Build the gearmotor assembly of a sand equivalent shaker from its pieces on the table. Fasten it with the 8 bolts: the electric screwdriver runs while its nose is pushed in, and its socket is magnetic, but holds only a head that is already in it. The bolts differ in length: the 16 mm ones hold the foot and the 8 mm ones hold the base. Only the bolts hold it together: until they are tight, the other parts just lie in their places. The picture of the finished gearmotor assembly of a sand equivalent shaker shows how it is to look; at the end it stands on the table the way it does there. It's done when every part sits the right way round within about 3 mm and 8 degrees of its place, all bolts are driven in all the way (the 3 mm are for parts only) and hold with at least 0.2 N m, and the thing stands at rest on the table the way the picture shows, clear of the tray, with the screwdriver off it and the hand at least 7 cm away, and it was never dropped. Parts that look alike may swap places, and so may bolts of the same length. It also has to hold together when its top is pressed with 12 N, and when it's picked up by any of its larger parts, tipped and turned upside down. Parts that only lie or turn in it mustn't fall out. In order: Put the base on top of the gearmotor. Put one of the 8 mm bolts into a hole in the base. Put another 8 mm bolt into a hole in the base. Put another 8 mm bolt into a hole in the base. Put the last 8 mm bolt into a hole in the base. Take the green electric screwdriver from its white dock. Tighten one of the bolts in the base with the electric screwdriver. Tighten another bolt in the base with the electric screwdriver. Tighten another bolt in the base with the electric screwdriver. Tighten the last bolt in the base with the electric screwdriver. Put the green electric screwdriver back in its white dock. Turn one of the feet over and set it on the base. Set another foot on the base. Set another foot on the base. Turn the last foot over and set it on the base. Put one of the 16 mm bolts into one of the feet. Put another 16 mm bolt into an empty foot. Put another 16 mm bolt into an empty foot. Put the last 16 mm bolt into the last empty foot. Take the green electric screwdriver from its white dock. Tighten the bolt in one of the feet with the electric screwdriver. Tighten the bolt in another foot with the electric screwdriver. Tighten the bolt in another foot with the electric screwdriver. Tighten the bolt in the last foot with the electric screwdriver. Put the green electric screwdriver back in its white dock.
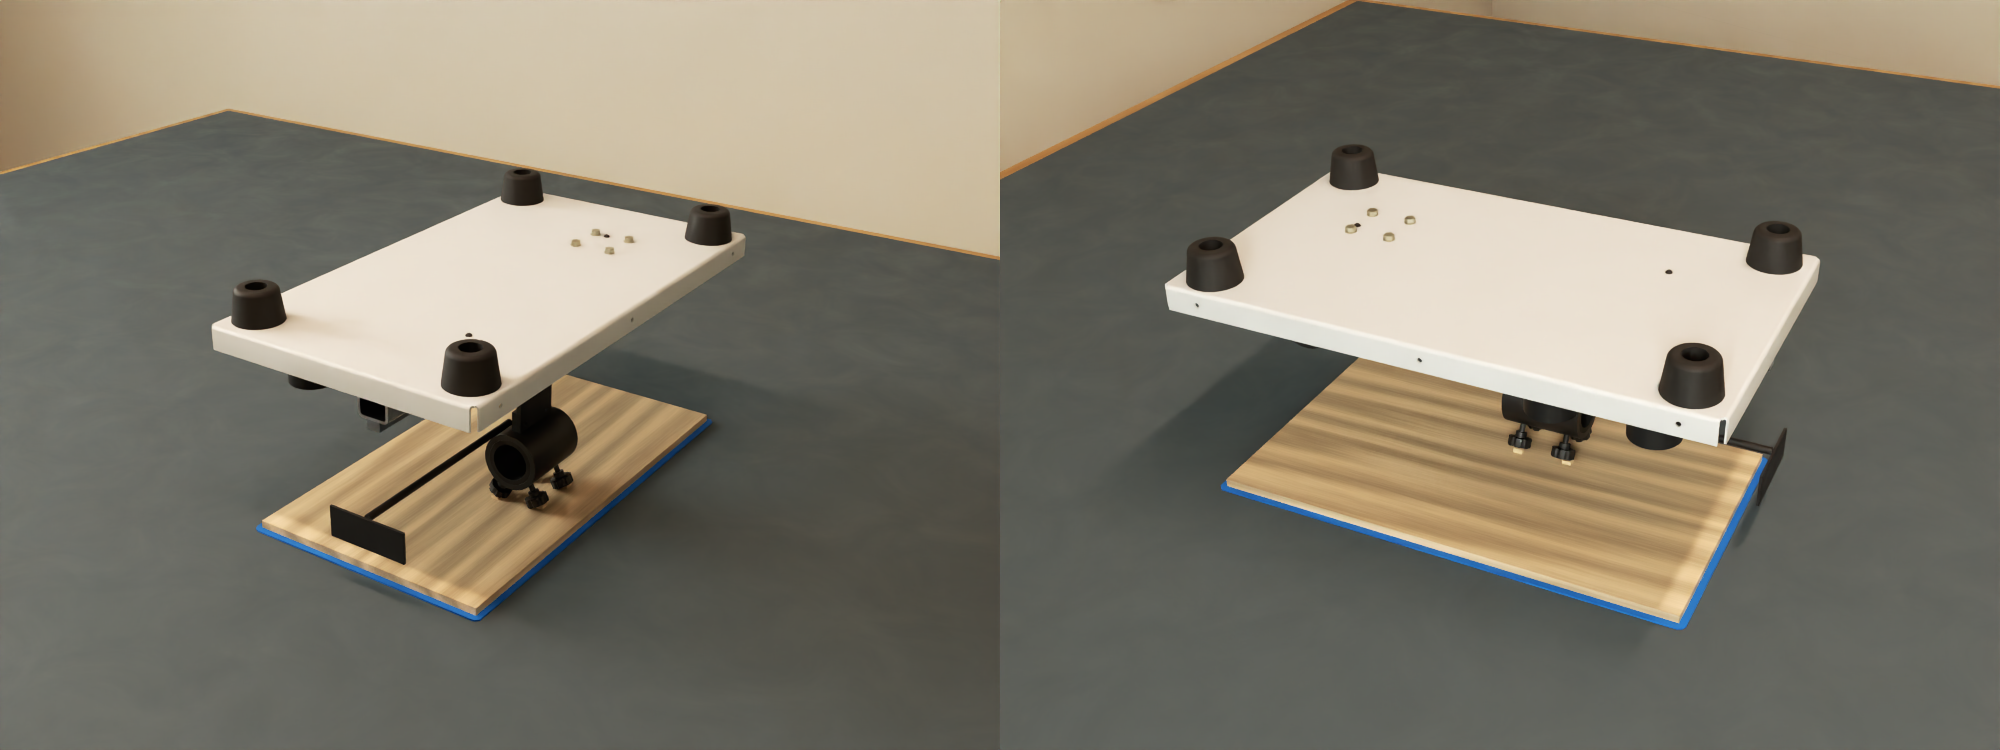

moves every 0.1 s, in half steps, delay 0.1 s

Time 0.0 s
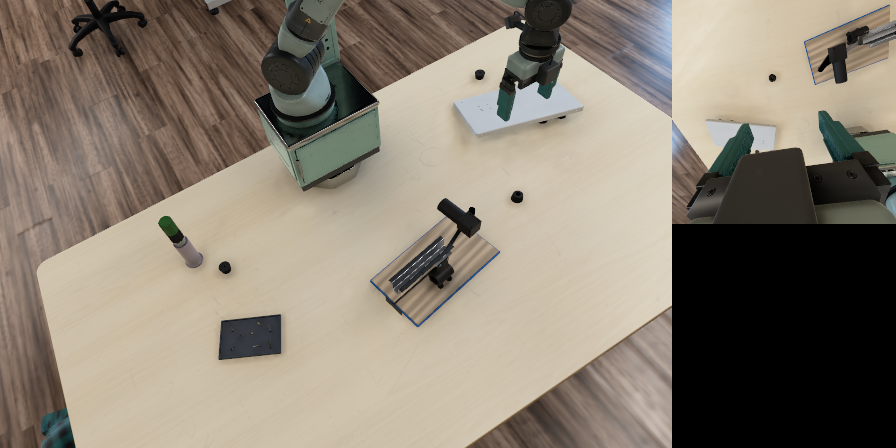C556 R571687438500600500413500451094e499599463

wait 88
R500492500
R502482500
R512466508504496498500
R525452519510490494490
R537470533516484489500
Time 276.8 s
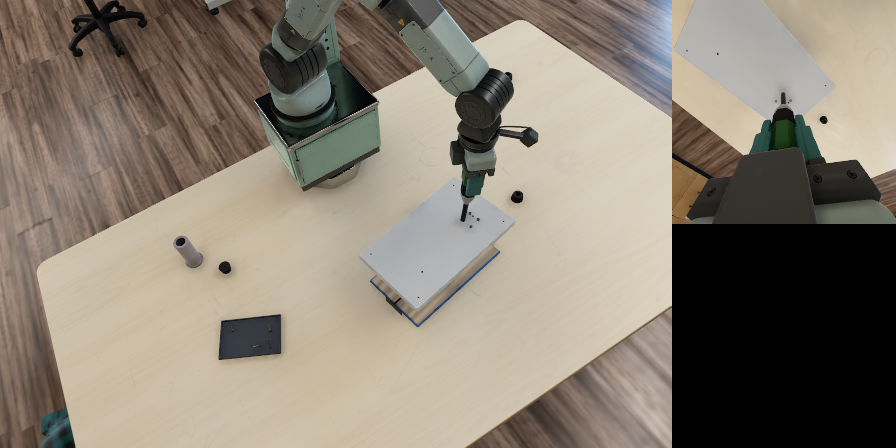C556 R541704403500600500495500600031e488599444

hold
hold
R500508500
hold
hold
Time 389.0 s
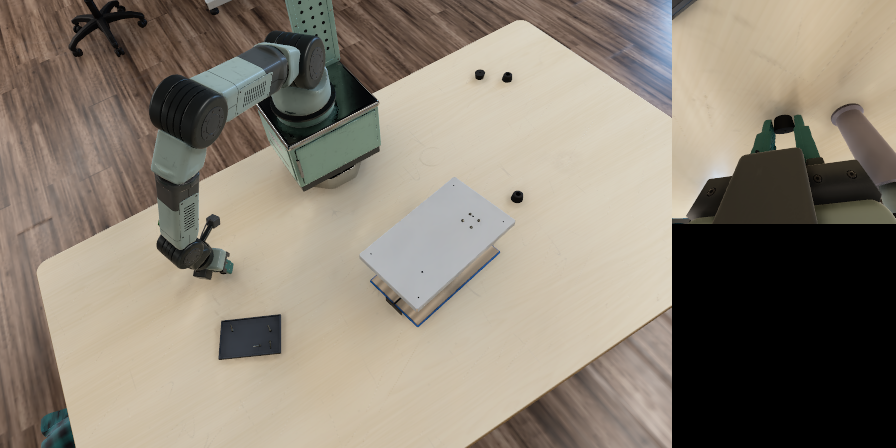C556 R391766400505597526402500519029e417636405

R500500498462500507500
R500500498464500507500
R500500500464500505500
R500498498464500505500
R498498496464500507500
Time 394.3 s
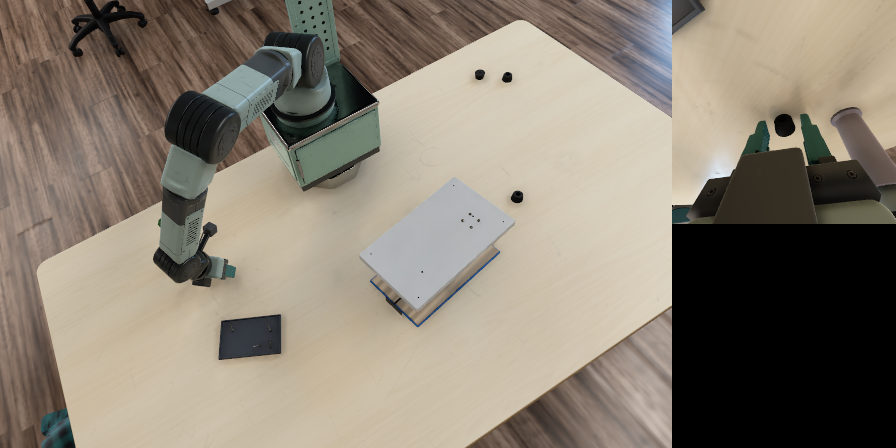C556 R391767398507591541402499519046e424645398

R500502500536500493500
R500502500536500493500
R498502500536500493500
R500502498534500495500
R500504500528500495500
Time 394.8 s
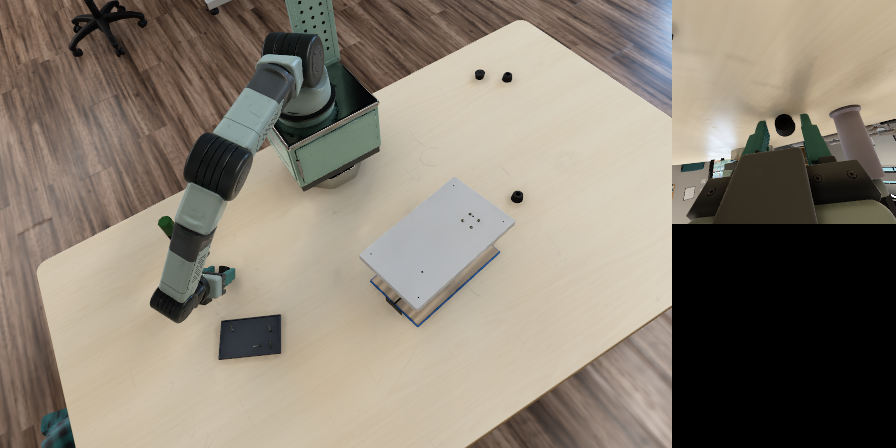C556 R391767397513571569402500519046e424665393

R502504502518500495500
R500502502508500498500
hold
hold
hold
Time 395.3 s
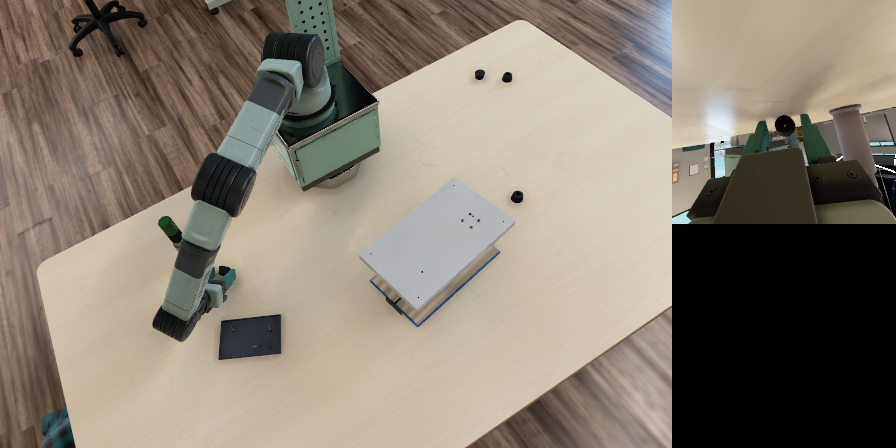C556 R391767397515560579402500519046e422675393

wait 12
R500500500500500500460
R500500500500500500460
R500500500500500500460
R500500500500500500460
R500500500500500500472
hold
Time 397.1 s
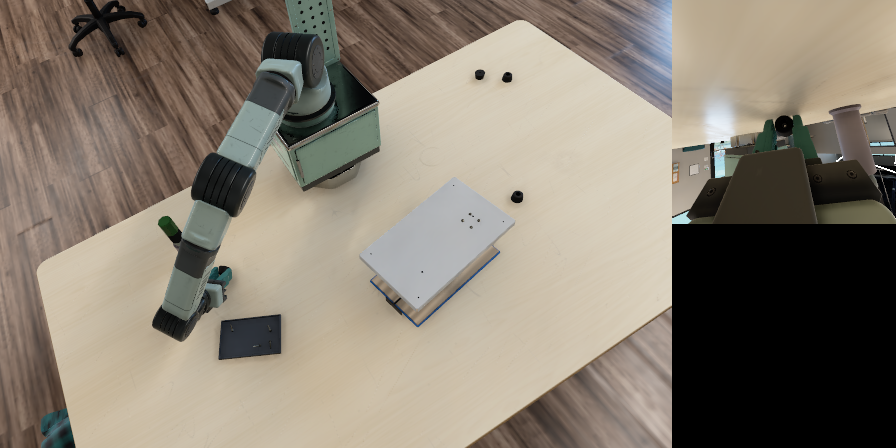C556 R391767397515560579402500519025e422675393

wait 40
R500496500
R500486500
R500472500
R506448498498500500500
R516428493492500500500
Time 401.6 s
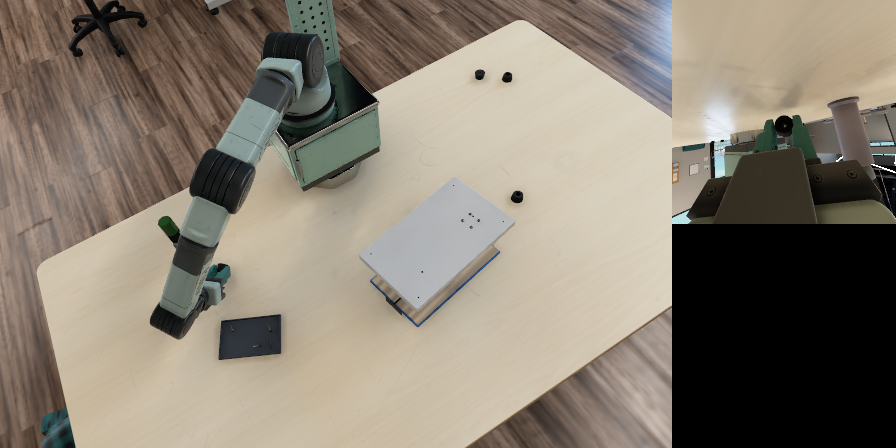C556 R391763397515560578402500519025e423672393

R529420483480498501500
R541424474472496501500
R551428464466494499500e551384524
R558434460464494499500
R564444457466496499500
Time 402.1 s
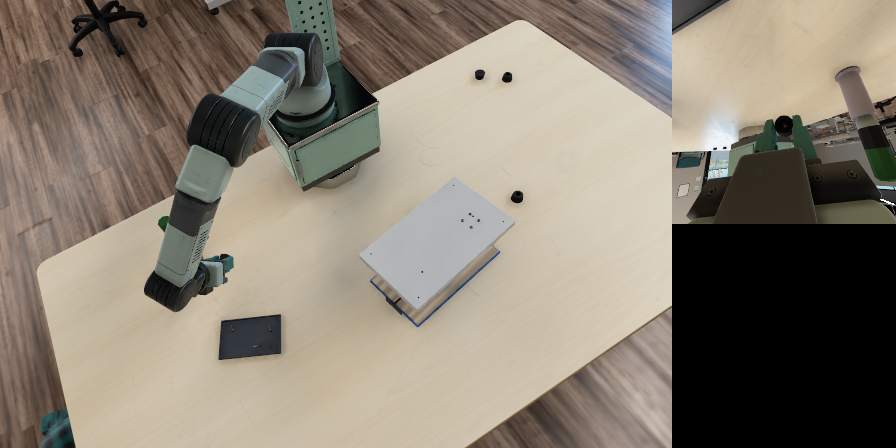C556 R401742390512578562401503515025e433643396

R570448455466496499500
R574452457464496501500
R582456457464496501500
R586462459464494499500
R590464458464494499500
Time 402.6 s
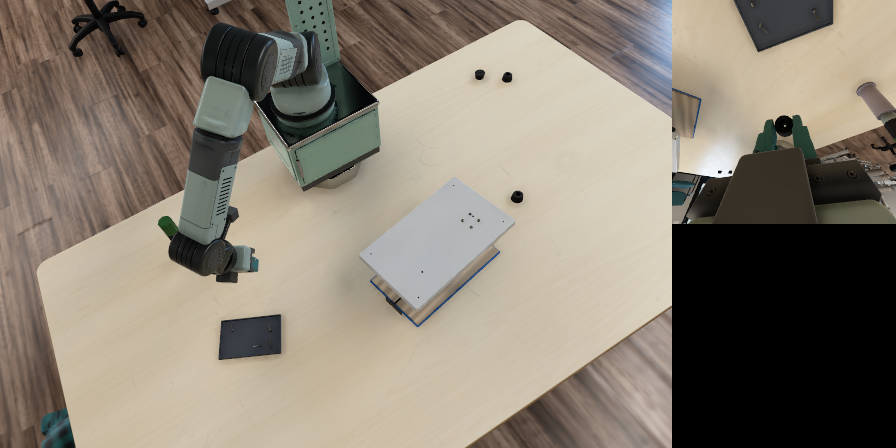C556 R422729379509594534401507509025e445619408

R590466458464496499500
R587470463464496499500
R589474469464494499500
R595476472462494499500
R595482472464496501500
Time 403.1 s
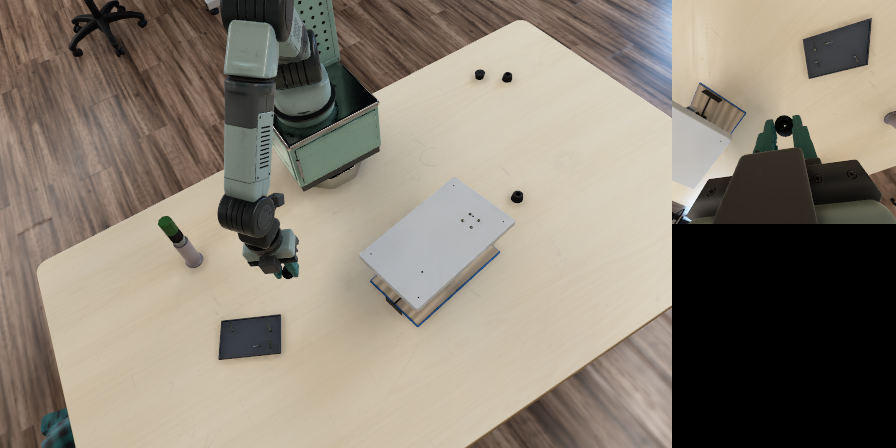C556 R447721369508600500400508501025e456605422

R597486472464496499500
R597490474464494499500
R599492476464494499500
R599492478464496499500
R601494482462496499500
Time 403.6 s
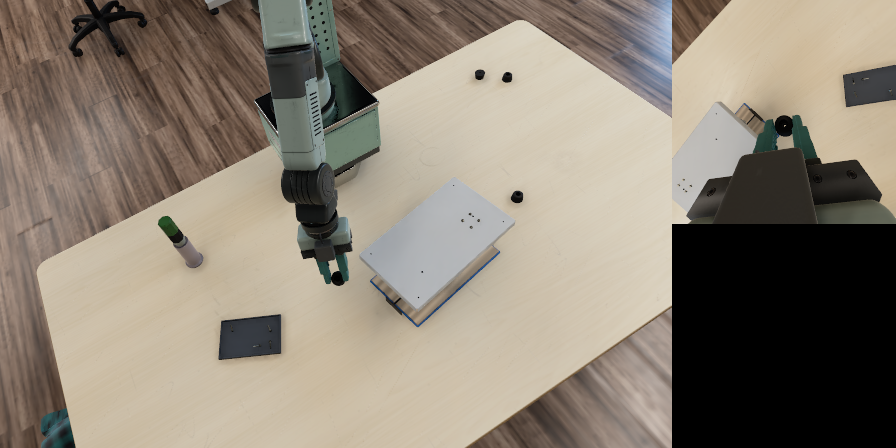C556 R473718362509594467400507494025e464599431

R601498484462494501500
R600504486464494501500
R594514490464496499500
R588526497466496499500
R576540499474496501500
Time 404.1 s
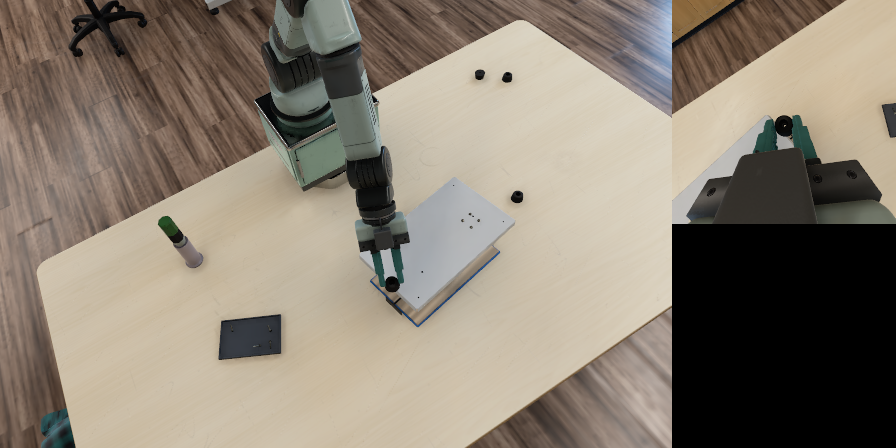C556 R500720358511578438401504488025e476602432

R554544500486498501500
R530542501494498498500
R512532500
R504522498498500500500
R502516496
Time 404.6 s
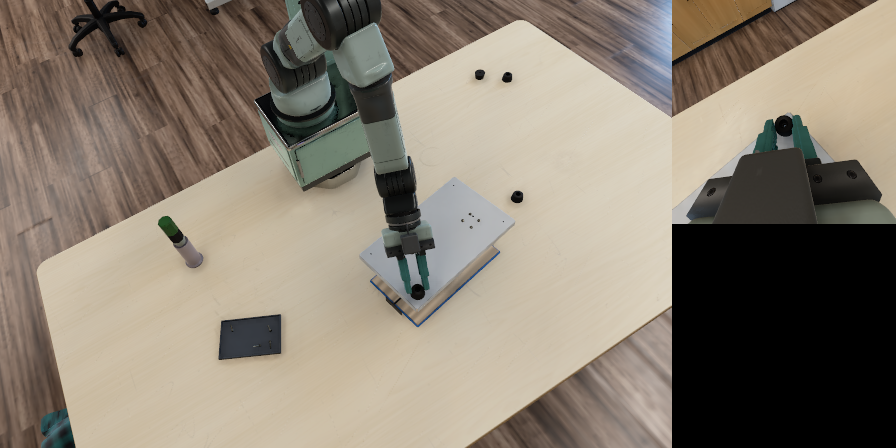C556 R510730358512571431401502486025e486612424

R500510498
hold
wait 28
R500502500
R502504498
R502506498
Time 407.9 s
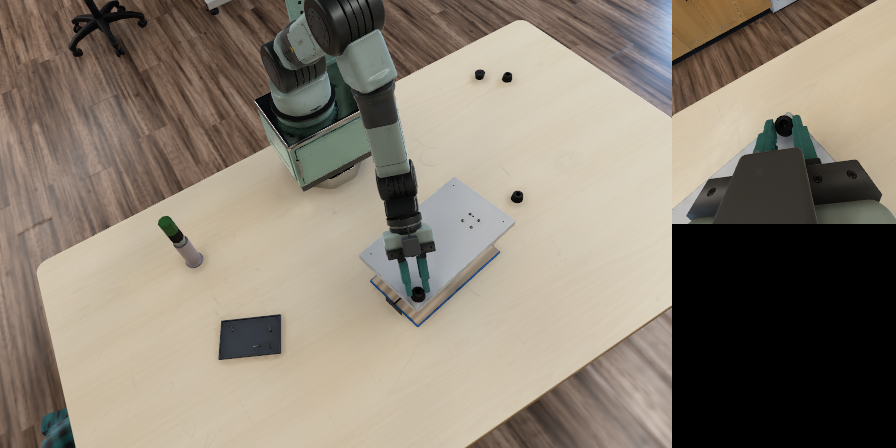C556 R510732358511571430401502486025e487614423

R500506498
R500506498
R500506500
hold
hold
